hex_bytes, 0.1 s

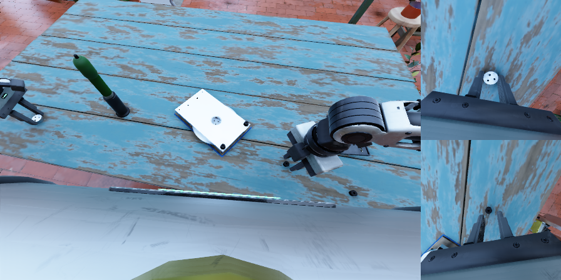R 229 418 136, 0 100 0, 27 0 -96, 27. L -605 445 305, 0 100 0, -7 0 -100, 30. Base. Head 4 64. Camera 1225, 0 90 44, 100 0 0

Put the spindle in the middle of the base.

800800800800800800C1D7FF7FA7DA800800800FFF800800800800800
